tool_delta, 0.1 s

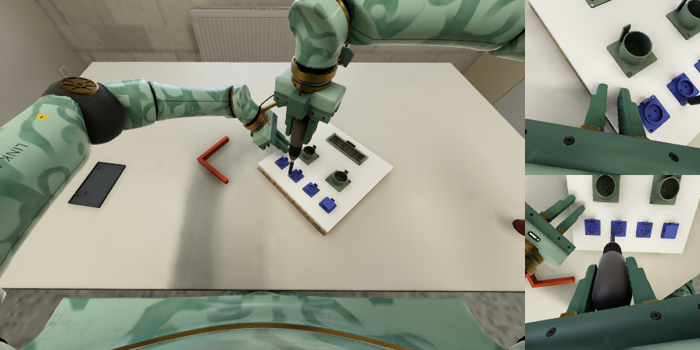R 79 305 297, 0 100 0, 82 0 -57, 34. L 73 463 396, 67 74 -6, -9 0 -100, 15. Base. Head 0 58. Camera 511, 0 85 53, 100 0 0

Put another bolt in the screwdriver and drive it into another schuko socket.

R501500501500500500466 L498500503500499500499 B500500500
